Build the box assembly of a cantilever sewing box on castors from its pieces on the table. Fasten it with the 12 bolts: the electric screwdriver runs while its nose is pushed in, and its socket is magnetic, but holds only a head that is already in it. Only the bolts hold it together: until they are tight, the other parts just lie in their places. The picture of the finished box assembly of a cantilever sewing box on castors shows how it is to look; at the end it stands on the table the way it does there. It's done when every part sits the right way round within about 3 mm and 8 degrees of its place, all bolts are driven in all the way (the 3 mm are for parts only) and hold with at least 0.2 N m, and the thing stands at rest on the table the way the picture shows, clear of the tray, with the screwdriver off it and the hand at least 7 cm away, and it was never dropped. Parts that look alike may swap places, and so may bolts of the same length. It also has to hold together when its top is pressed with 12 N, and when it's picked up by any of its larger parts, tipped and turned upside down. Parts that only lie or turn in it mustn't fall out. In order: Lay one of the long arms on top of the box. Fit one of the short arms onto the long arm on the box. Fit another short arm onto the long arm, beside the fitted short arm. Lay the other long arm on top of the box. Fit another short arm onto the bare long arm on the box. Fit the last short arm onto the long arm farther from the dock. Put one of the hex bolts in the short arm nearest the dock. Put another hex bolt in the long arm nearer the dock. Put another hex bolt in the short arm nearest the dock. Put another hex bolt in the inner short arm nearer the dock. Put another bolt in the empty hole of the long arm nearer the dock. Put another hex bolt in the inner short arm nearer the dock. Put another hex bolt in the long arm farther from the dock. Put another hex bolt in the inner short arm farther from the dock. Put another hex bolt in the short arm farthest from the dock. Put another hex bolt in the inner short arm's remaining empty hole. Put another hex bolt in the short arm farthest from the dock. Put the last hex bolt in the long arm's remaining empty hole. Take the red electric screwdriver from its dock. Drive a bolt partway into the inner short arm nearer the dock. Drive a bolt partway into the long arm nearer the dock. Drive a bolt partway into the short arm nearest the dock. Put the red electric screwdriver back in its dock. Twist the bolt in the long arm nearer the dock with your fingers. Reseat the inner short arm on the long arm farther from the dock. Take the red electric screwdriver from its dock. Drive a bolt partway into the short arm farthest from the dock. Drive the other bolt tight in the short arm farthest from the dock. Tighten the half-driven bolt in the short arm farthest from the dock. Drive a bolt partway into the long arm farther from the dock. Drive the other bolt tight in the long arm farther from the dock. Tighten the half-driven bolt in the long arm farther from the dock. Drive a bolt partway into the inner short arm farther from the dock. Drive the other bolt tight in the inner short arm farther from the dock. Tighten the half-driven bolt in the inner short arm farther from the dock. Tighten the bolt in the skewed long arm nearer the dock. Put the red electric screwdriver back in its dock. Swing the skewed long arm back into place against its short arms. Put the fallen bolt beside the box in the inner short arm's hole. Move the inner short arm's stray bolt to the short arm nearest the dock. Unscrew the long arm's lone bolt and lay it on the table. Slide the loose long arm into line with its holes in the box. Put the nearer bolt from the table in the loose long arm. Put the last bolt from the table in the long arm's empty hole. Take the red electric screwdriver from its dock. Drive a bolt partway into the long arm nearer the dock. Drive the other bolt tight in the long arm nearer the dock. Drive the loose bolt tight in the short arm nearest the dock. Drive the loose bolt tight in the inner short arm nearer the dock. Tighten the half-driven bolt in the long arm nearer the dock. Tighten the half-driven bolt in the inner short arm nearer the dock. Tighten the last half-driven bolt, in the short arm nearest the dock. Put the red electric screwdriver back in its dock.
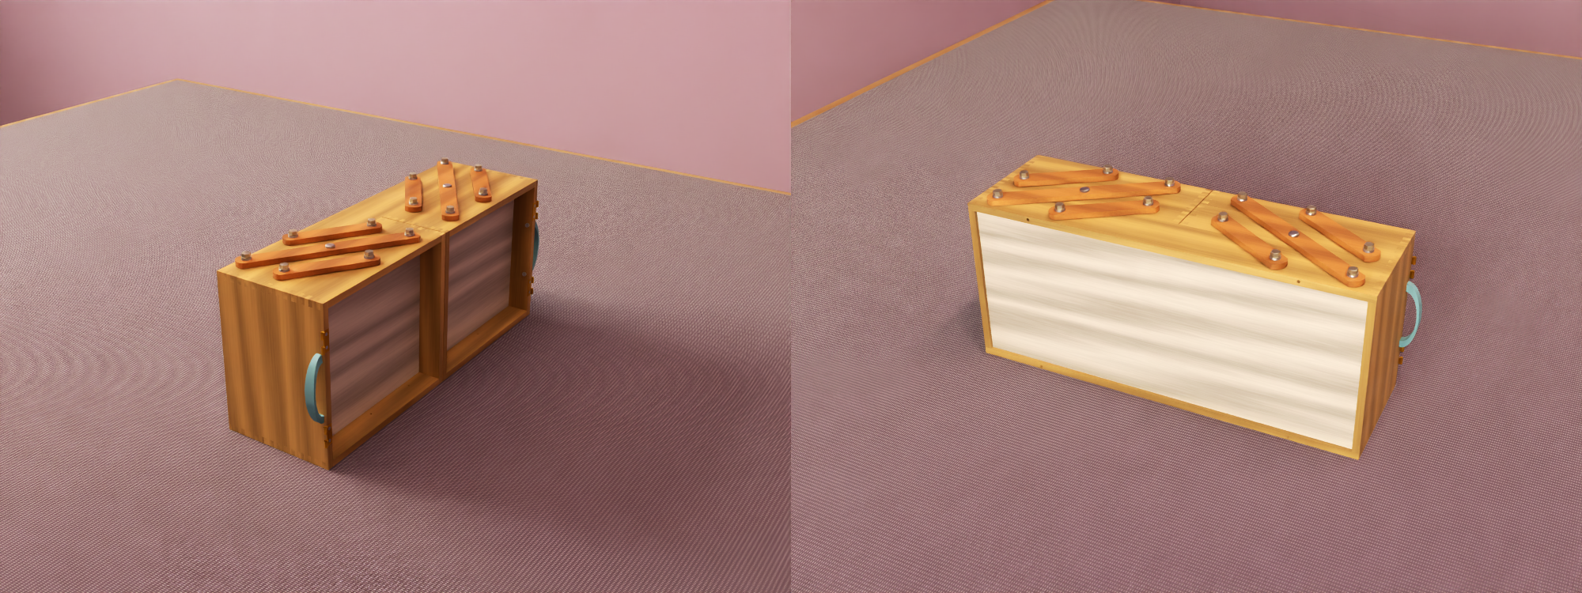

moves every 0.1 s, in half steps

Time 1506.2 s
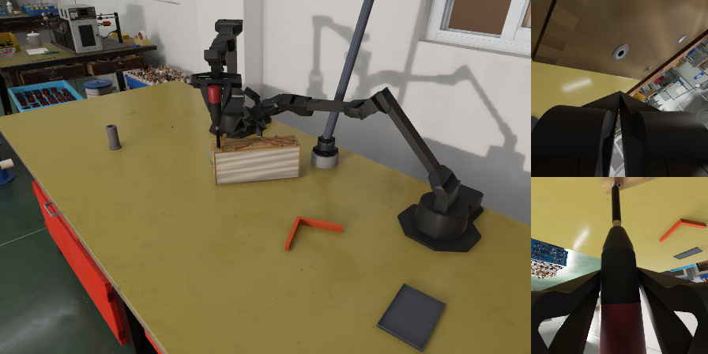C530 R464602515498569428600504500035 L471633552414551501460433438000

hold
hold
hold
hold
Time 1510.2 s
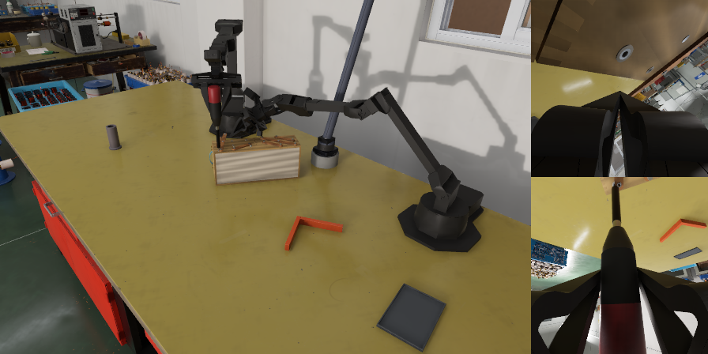C530 R464602515498569428600504500035 L471633552414551501459433438000

L477464492504498506500
L479466493
L481466494
hold
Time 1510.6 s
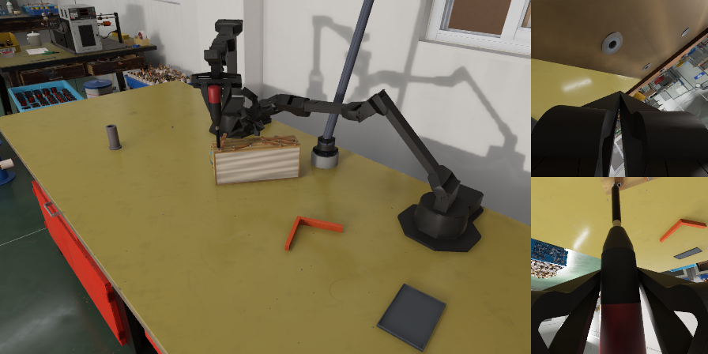C530 R464602515498569428600504500035 L469633552414551501460433438000

L485466495
L485466493
L484466491504498506500
L485466489
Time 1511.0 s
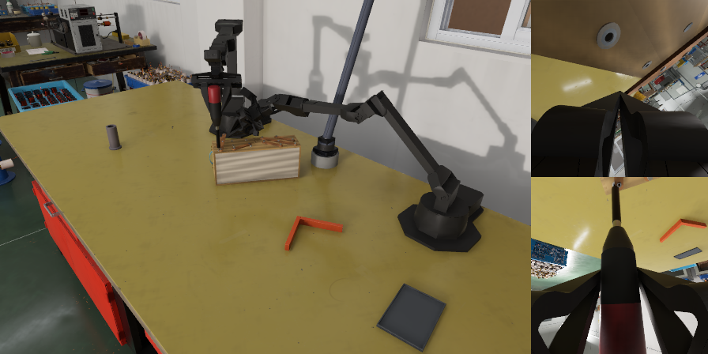C530 R464602515498569428600504500035 L468633552414551501460433438000

hold
hold
hold
hold
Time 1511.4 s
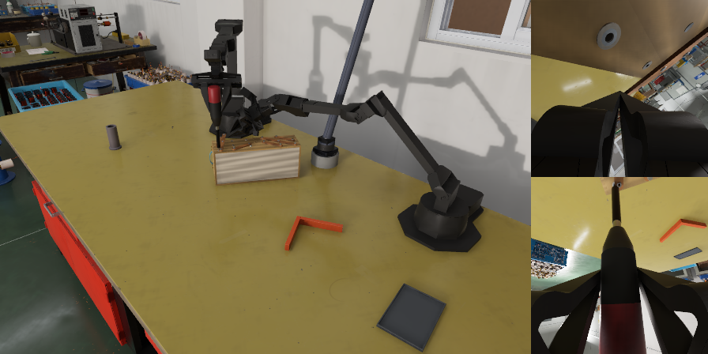C530 R464602515498569428600504500035 L468633552414551501460433438000

hold
hold
hold
hold
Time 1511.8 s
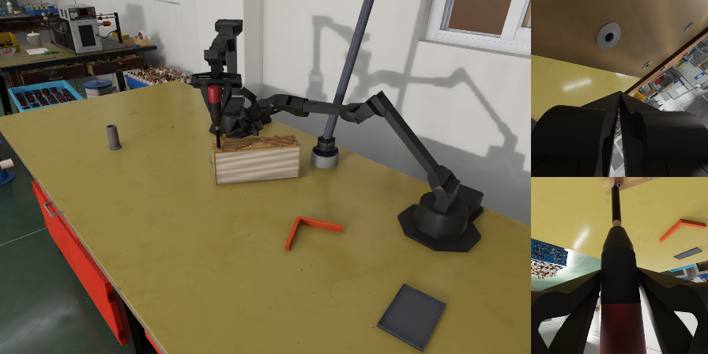C530 R464602515498569428600504500035 L468633552414551501460433438000

hold
hold
hold
hold
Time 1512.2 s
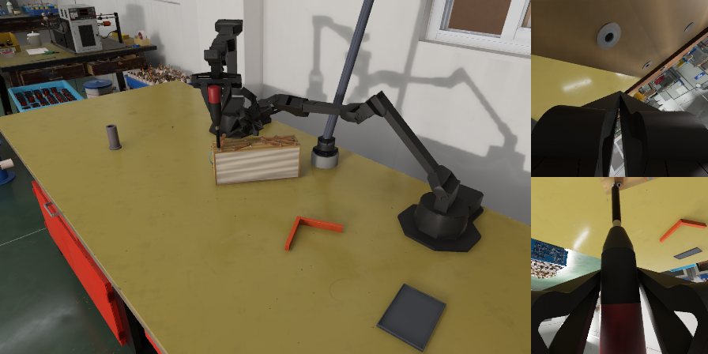C530 R464602515498569428600504500035 L468633552414551501460433438000

hold
hold
hold
hold
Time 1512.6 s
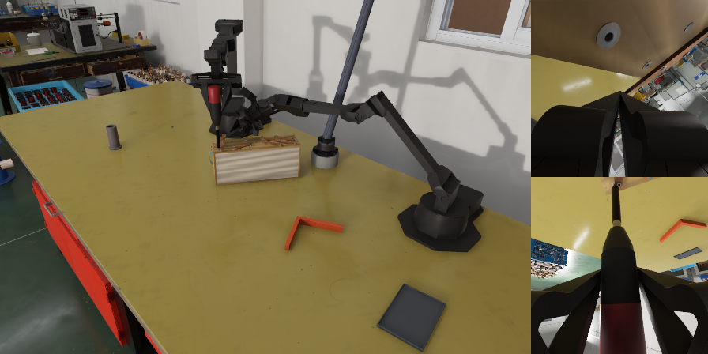C530 R464602515498569428600504500035 L468633552414551501460433438000

hold
hold
hold
hold
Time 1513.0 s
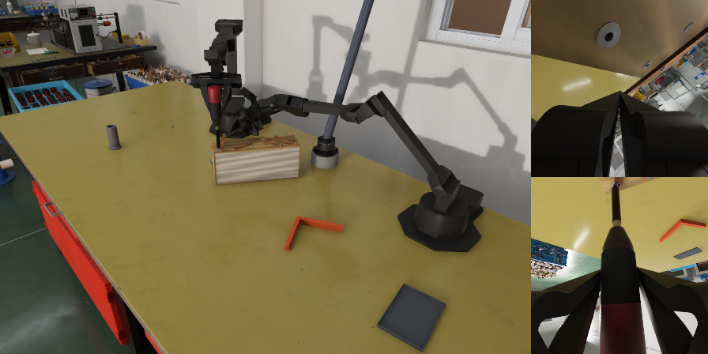C530 R464602515498569428600504500035 L468633552414551501460433438000

hold
hold
hold
hold
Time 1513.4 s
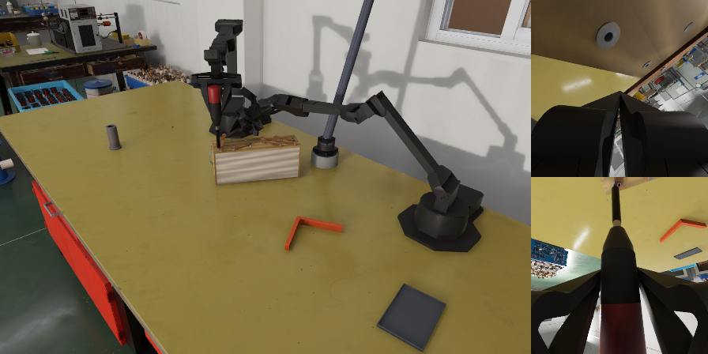C530 R464602515498569428600504500035 L468633552414551501460433438000

hold
hold
hold
hold
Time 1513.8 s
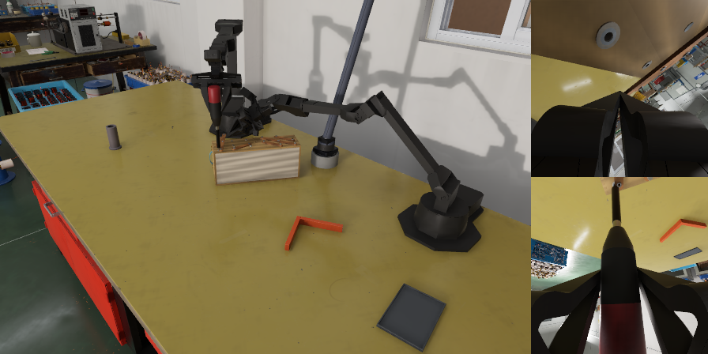C530 R464602515498569428600504500035 L468633552414551501460433438000

hold
hold
hold
hold
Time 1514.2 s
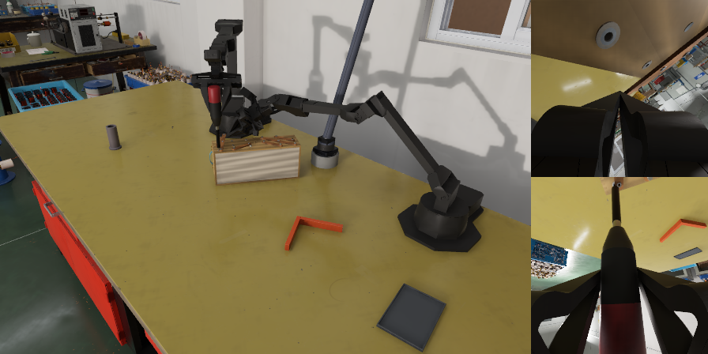C530 R464602515498569428600504500035 L468633552414551501460433438000

hold
hold
hold
hold
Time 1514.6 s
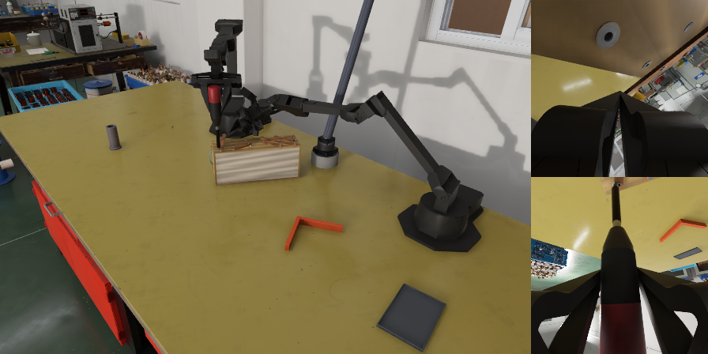C530 R464602515498569428600504500035 L468633552414551501460433438000

hold
hold
hold
hold
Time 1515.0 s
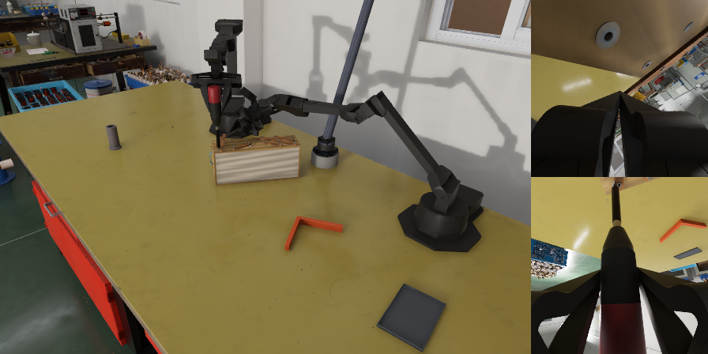C530 R464602515498569428600504500035 L468633552414551501460433438000

hold
hold
hold
hold
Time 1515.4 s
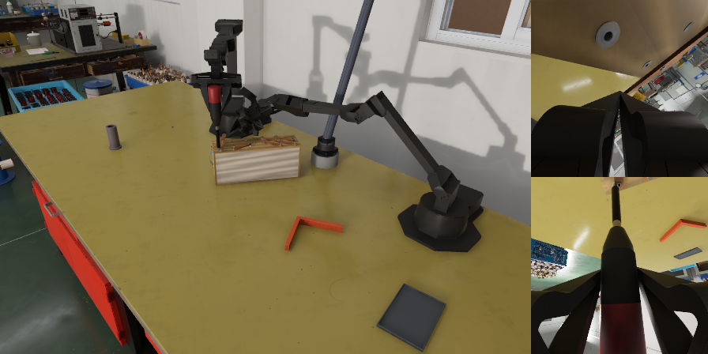C530 R464602515498569428600504500035 L468633552414551501460433438000

hold
hold
hold
hold
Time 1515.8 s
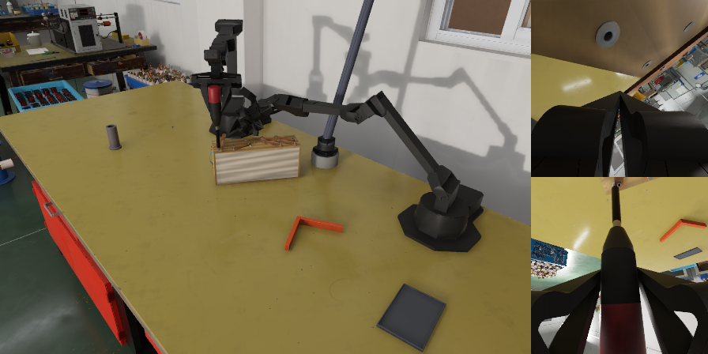C530 R464602515498569428600504500035 L468633552414551501460433438000

hold
hold
hold
hold
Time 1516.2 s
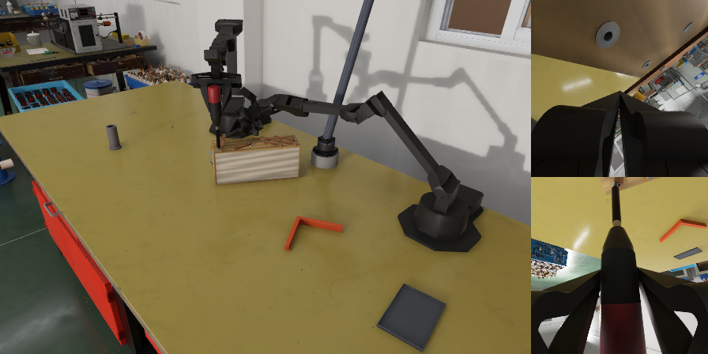C530 R464602515498569428600504500035 L468633552414551501460433438000

hold
R496476500
R498482499496500500500
R501488498
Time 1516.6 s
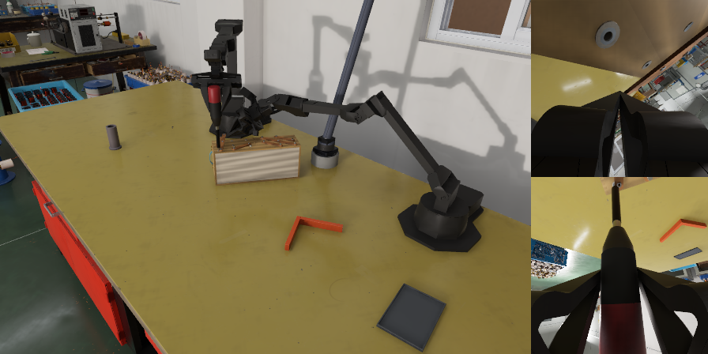C530 R464602515498569428600504500035 L468633552414551501460433438000

R499494497498500499500 L484466486
R500502496500500500500 L483466484
R501510498504500500500 L480466482
R501516498 L478466479504496506500
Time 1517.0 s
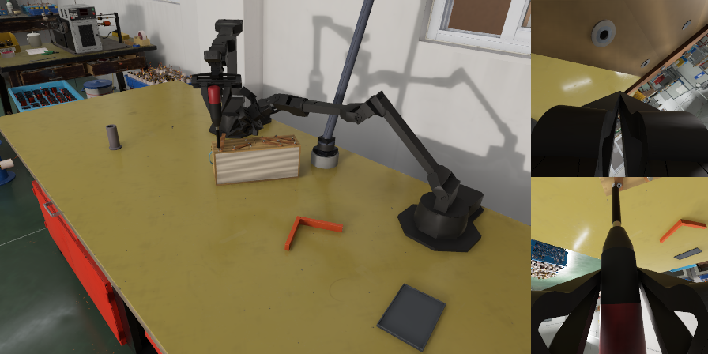C530 R464603515498570428600504500035 L468632552414551501460433438000

R501514498504500500500 L477468477
R501512498504500500500 L476468474
R500512500 L475468472
R500512500 L475468472503496508500
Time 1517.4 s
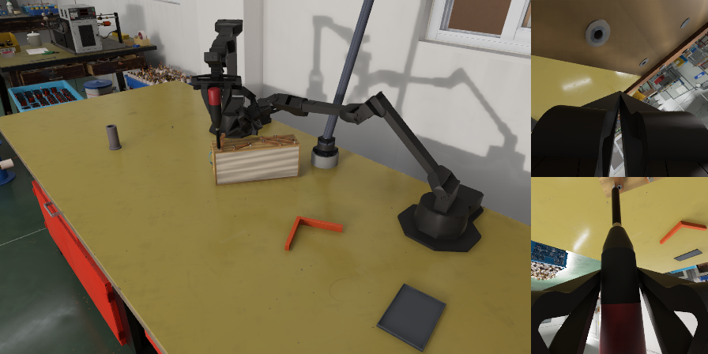C530 R464604515498570429600504501035 L468632552414551501460433438000

R500512500504500500500 L475468472
hold
hold
R499506502503500499500 L479470473
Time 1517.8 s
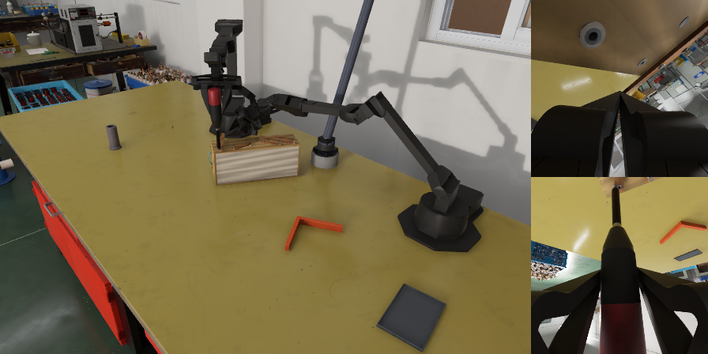C530 R464604515498570429600504501035 L467632552413550501460433438000

R498486504497500501500 L484472477502496505500
R498470504491500500500 L488472482
R498464504 L493474486
R498466504491500500500 L496474489
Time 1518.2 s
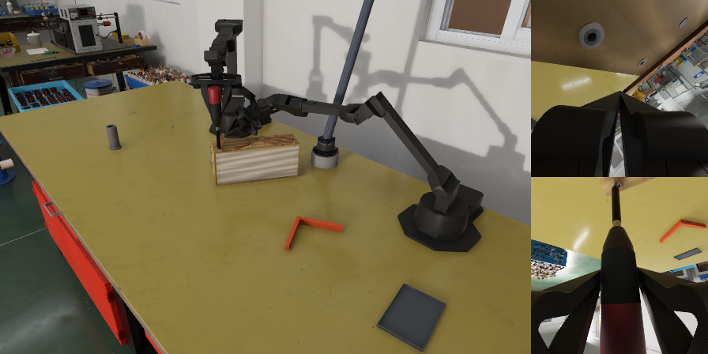C530 R464603515498570428600504501035 L467632552413550501461433437000

L496474489503498503500
hold
hold
hold
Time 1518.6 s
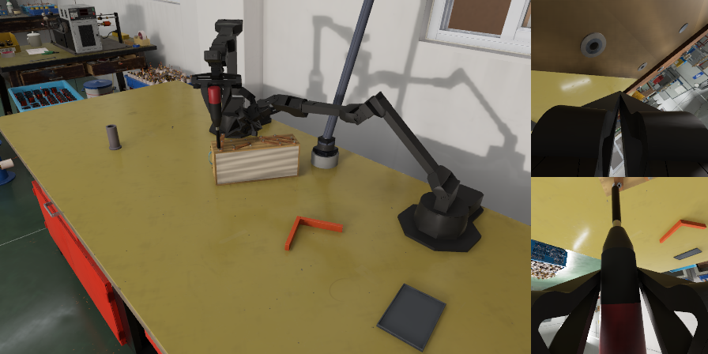C530 R464603515498570428600504501035 L467632551413550500461433437000

hold
hold
hold
hold
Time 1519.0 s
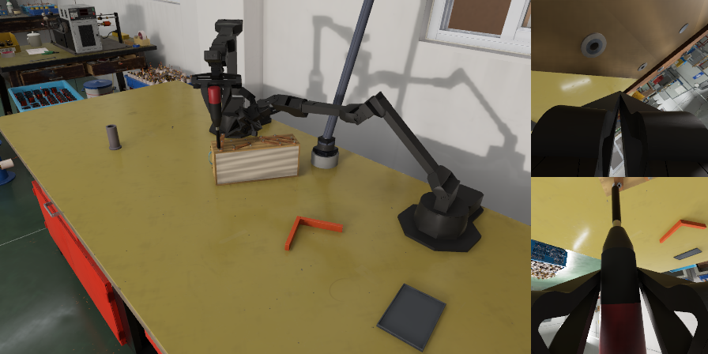C530 R464603515498570428600504501035 L467632551413550500461433437000

hold
hold
hold
hold
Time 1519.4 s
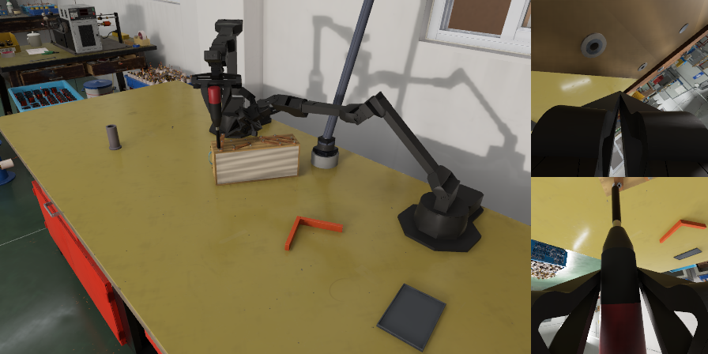C530 R464603515498570428600504501035 L467632551413550500461433437000

hold
hold
hold
hold
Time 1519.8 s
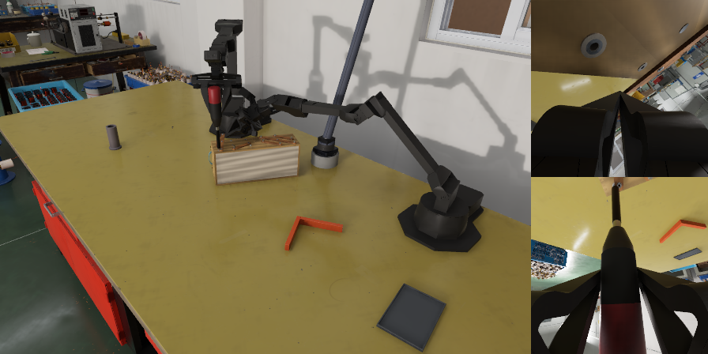C530 R464603515498570428600504501035 L467632551413550500461433437000

hold
hold
hold
hold
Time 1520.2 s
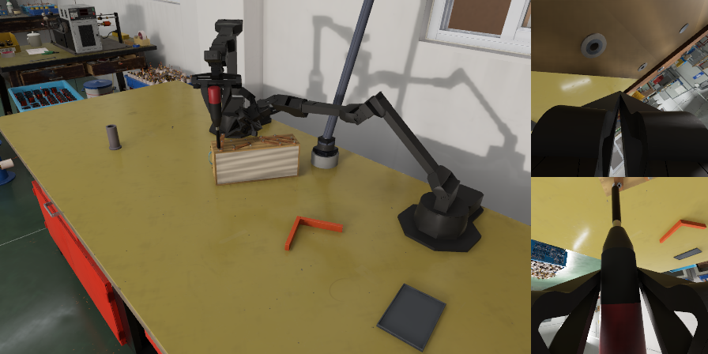C530 R464603515498570428600504501035 L467632551413550501461433437000

hold
hold
hold
hold
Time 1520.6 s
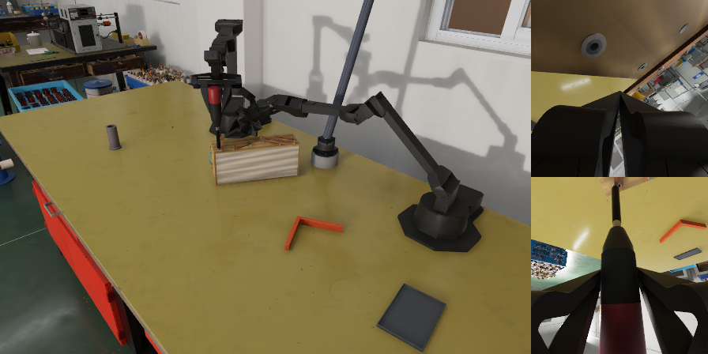C530 R464603515498570428600504501035 L467632551413550501461433437000

hold
hold
hold
hold
hold
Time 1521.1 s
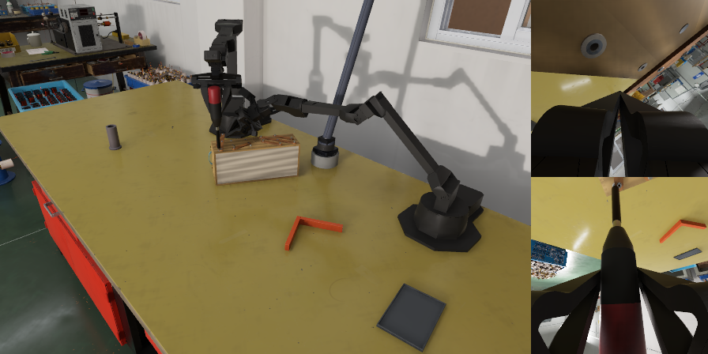C530 R464603515498570428600504501035 L467632551413550501461433437000

hold
hold
hold
hold
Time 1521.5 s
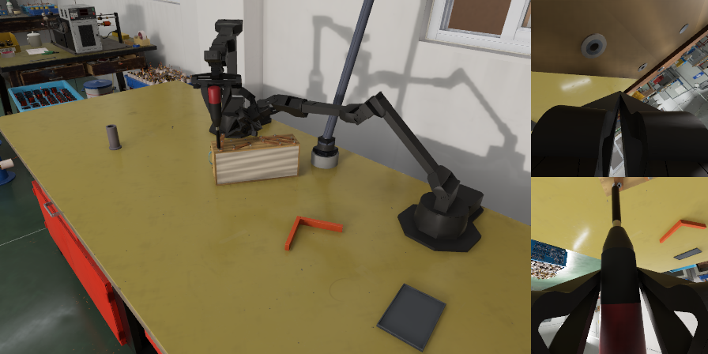C530 R464603515498570428600504501035 L467632551413550501461433437000

hold
hold
hold
hold
hold
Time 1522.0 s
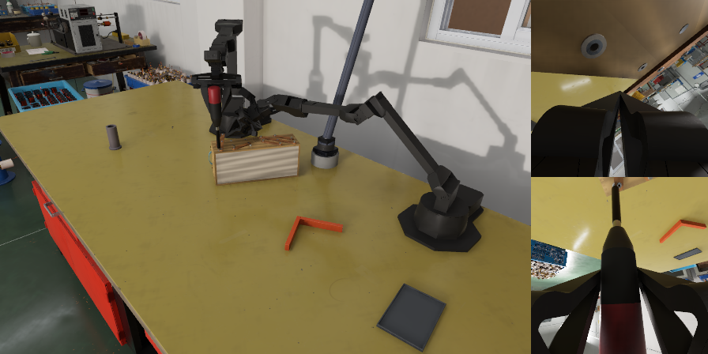C530 R464603515498570428600504501035 L467632551413550501461433437000

hold
R497466501
hold
hold
hold
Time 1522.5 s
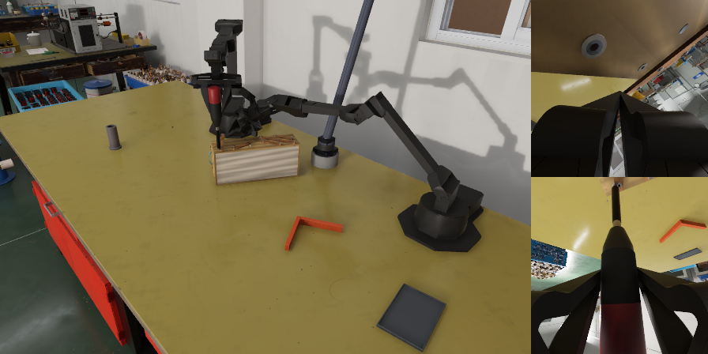C530 R464603515498570428600504501035 L467632551413550501461433437000

hold
hold
hold
hold
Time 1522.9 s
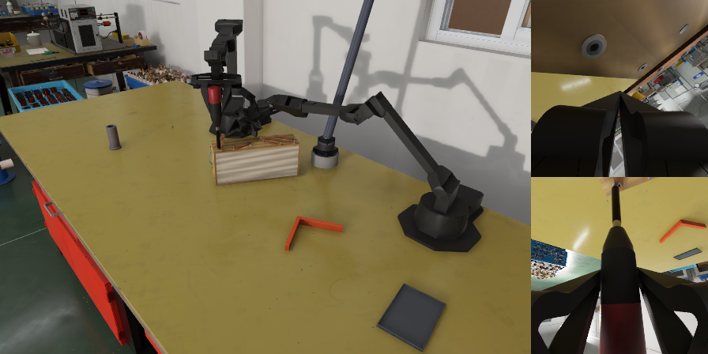C530 R464603515498570428600504501035 L467632551413550501461433437000

hold
hold
hold
hold
hold
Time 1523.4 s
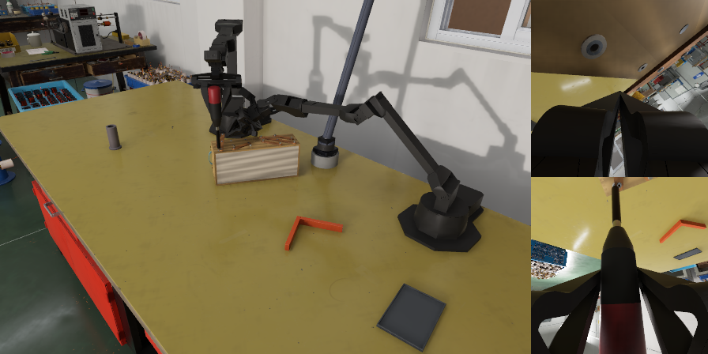C530 R464603515498570428600504501035 L467632551413550501461433437000

hold
hold
hold
hold
